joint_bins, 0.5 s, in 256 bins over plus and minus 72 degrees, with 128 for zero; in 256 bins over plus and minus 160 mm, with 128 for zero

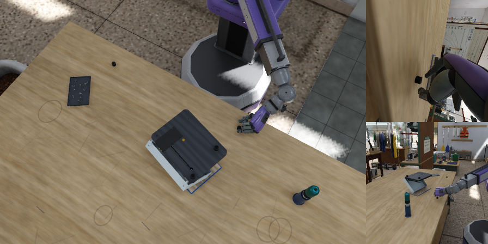R joints -48 78 93 -63 -70 29, 579 319 27, 27 -74 -61, 94 35 0, 13, tips 15 25 121, 15 70 123, 6 37 87, -9 31 78, -18 32 70. Torso joints 545. Base. Camera 1144 405 1300, -33 -22 -92, -52 85 -2

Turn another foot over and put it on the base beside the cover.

128 127 130 128 128 129 36 128 128 128 128 128 128 128 128 128 128 128 128 128 128 128 128 128 128 128
